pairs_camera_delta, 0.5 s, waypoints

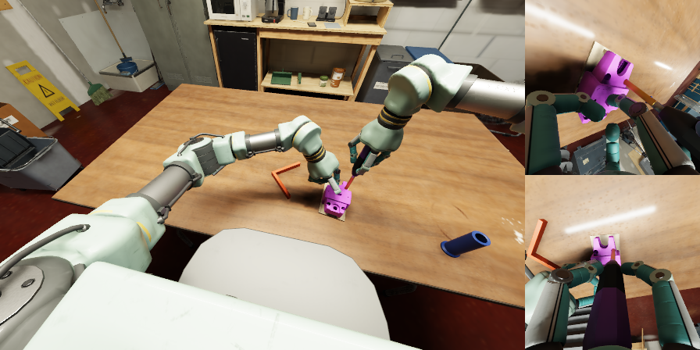R 297 -31 526, -1 62 79, 55 66 -51, 31, tips 0 -24 147, 20 11 146, -21 12 146. L 245 34 593, 59 60 54, 67 -74 10, 9, tips 0 0 147, 17 -9 108, -16 -9 108. Base. Camera 559, 0 -63 -78

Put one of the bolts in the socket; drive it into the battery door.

R: position x=+0 y=+0 z=+0 grip=-2 thumb thumb_x=+0 thumb_y=+0 thumb_z=+0 index index_x=-1 index_y=+0 index_z=+0 middle middle_x=+1 middle_y=+0 middle_z=-1 | L: position x=+0 y=+6 z=+6 grip=+1 thumb thumb_x=+0 thumb_y=+0 thumb_z=+0 index index_x=+0 index_y=+0 index_z=+0 middle middle_x=+0 middle_y=+0 middle_z=+0 | base forward=+0 left=+0 turn_left=+0.0
